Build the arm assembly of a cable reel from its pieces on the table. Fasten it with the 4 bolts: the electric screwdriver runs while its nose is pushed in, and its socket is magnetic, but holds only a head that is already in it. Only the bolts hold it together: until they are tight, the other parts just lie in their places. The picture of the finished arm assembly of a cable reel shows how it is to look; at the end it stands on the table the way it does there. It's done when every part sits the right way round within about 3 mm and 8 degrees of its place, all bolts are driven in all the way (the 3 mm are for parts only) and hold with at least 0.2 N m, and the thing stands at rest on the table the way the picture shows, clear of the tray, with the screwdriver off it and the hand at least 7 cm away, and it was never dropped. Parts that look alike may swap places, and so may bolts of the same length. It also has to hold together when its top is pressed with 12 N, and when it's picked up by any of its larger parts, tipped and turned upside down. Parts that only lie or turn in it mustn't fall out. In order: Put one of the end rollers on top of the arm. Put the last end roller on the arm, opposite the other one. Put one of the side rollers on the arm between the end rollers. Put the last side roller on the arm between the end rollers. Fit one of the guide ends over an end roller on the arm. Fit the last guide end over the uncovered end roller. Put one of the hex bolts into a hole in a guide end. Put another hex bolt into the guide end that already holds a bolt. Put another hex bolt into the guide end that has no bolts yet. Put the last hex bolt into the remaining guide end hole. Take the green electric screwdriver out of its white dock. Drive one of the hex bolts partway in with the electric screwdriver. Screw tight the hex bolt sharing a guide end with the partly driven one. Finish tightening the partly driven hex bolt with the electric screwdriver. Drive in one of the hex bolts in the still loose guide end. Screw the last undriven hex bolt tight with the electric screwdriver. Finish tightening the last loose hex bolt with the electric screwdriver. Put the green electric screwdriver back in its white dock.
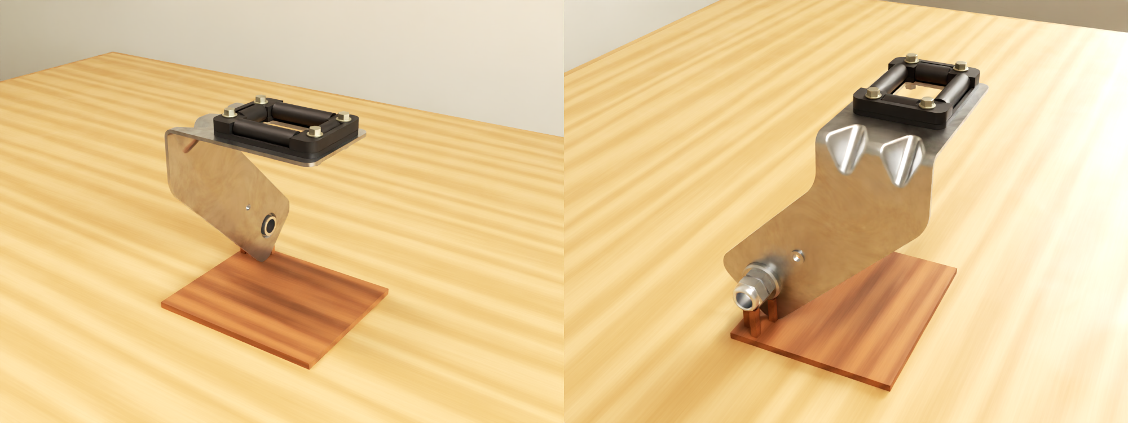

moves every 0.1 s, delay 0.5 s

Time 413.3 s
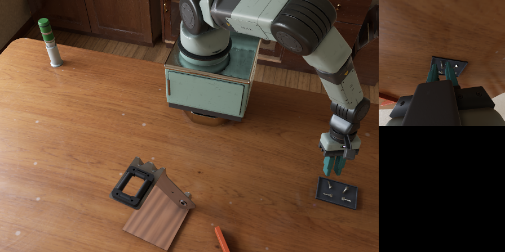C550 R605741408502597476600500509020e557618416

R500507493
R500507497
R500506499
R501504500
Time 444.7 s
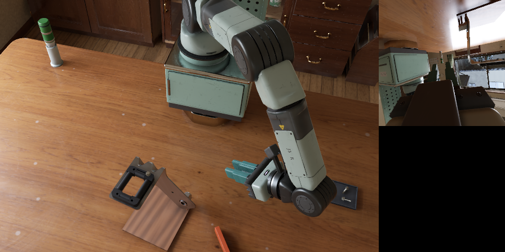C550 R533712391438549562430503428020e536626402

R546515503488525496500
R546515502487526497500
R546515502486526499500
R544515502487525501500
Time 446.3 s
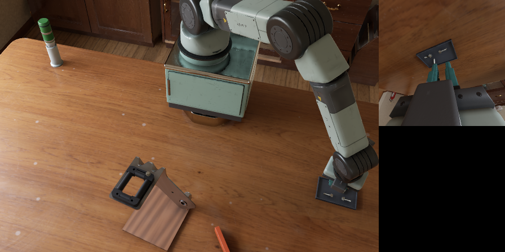C550 R607737395518594527418500557020e557619415

hold
hold
hold
hold
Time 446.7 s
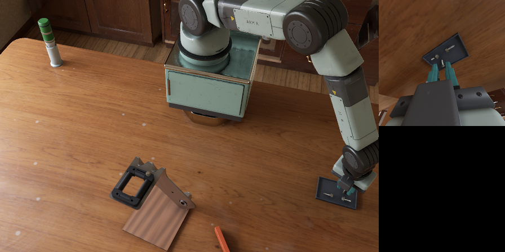C550 R613741395517597517428500570020e565621420

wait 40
R502501502
R507504507500501500500
R511507512
R512509513500501500500
R511509511
R508507508500501500500
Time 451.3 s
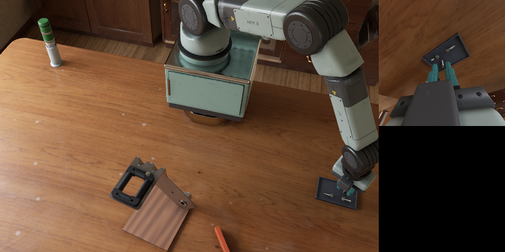C550 R613742395517597517428500570020e565621420

R505506505
R502506502
R501506500
R500505500
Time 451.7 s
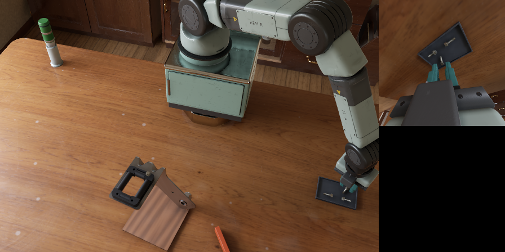C550 R618745400517597517429500571020e569623422

R500504500
R500503500
R501502499
hold
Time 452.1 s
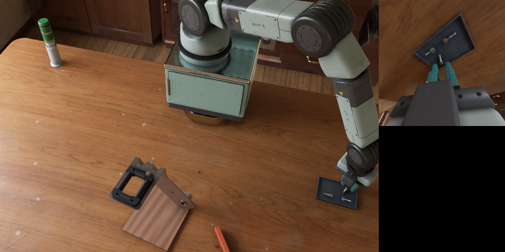C550 R619748401517597517430500571020e571625422

hold
R499500501500500500480
hold
R500500500
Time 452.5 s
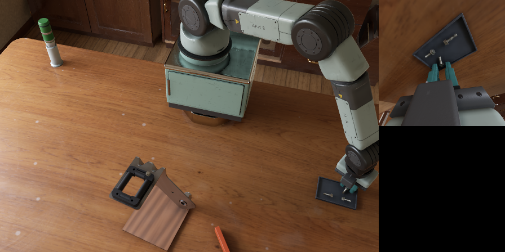C550 R619749401517597517430500571020e571626422

hold
hold
hold
hold
hold
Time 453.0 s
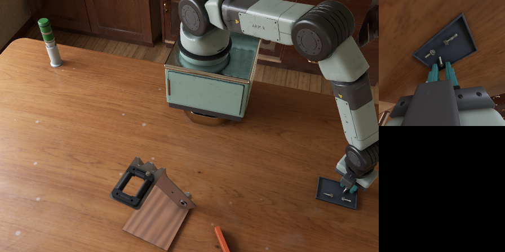C550 R619749401517597517430500571011e571627422

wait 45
R500498500
R500494500
R498489500
R496484500
R484482499501505499500
R468482499504511496500
R457482499505515494500
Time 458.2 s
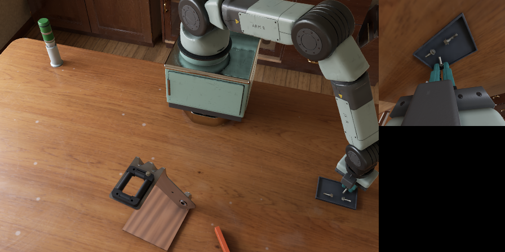C550 R619748401517597517430500571011e571626422

R454483500505517494500
R454482501504517494500
R452480501504516494500
R451480500504516493500
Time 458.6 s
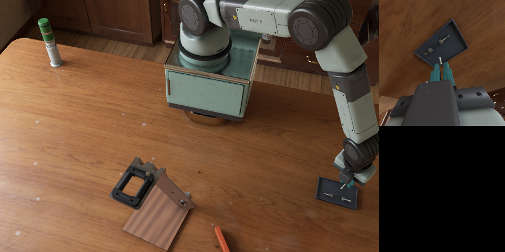C550 R614742401519597517434501575011e568620422

R451482499503516493500e425487490
R453483499502516493500
R452482499502516493500
R452482499502516492500
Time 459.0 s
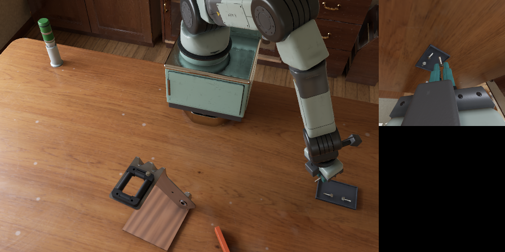C550 R594734401533593516454501589011e546609415

R451482498501517492500
R453483498501516493500
R453483498500516493500
R452482497499516492500
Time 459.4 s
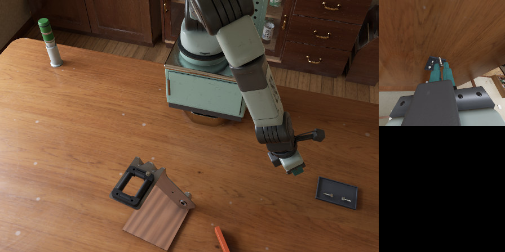C550 R573726401546588510477501597011e515603411

R449481496499516492500
R448481496499517492500
R451481498499517493500
R451481498498516493500
